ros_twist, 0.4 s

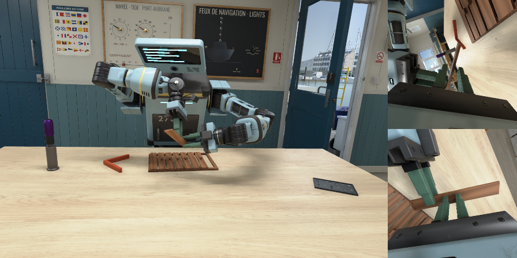R 574 -5 947, 57 4 -82, 77 -38 52, 17. L 551 28 913, -29 -92 -25, 57 5 -82, 24. Base. Camera 1498 -50 1194, -97 11 -23, 10 99 4

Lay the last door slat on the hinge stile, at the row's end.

right_twist: {linear: {x: 0.000, y: 0.000, z: 0.000}, angular: {x: 0.00, y: 0.00, z: 0.00}}
right_gripper: {position: 0.000}
left_twist: {linear: {x: 0.039, y: 0.115, z: 0.030}, angular: {x: 0.00, y: 0.00, z: 0.00}}
left_gripper: {position: 0.024}
cmd_vel: {linear: {x: 0.000, y: 0.000}, angular: {z: 0.000}}
